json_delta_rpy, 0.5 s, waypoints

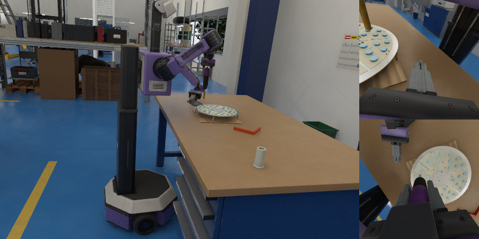R 434 39 282, 8 19 -98, 93 -36 1, 36. L 378 150 73, -59 -73 -33, -78 63 -1, 2. Base. Camera -311 -1701 523, 30 91 -29, 95 -29 8

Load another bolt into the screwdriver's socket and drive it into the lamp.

{"right": {"position": {"x": -1.4, "y": 0.5, "z": 1.8}, "rotation": {"roll": -0.1, "pitch": -0.2, "yaw": 0.4}, "grip": 0.00}, "left": {"position": {"x": -15.8, "y": -30.4, "z": 3.8}, "rotation": {"roll": -10.8, "pitch": 8.7, "yaw": 3.3}, "grip": 0.00}, "base": {"forward": -0.1, "left": 0.0, "turn_left": 0.0}}
